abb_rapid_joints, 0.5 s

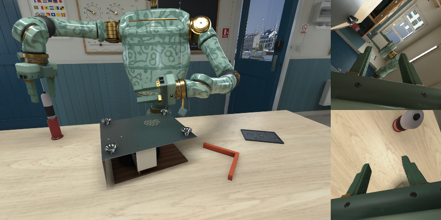R joints 101 54 -106 95 -124 99 -75, 499 -339 216, -1 -11 -99, -100 6 0, 60. L joints 34 30 -39 95 125 -49 -111, 500 27 232, 23 -97 -11, 61 6 79, 52. Torso joints 354. Base. Camera 986 185 364, -93 -13 -35, -14 99 -1
T_ROB_R: MoveAbsJ [100.9,53.7,-105.8,95.0,-123.6,99.2,-75.0], vmax, fine, tool0;
T_ROB_R: g_MoveTo 59.9;
T_ROB_L: MoveAbsJ [33.7,30.4,-39.3,94.7,125.4,-49.3,-111.3], vmax, fine, tool0;
T_ROB_L: g_MoveTo 52.3;
Set_torso [353.8];
Set_base [0.0,0.0,0.0];

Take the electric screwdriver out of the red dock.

T_ROB_R: MoveAbsJ [110.1,66.2,-110.5,107.1,-130.0,109.7,-76.3], vmax, fine, tool0;
T_ROB_L: MoveAbsJ [33.8,30.4,-39.3,94.6,125.4,-49.3,-111.3], vmax, fine, tool0;
Set_base [-0.1,-0.1,0.0];
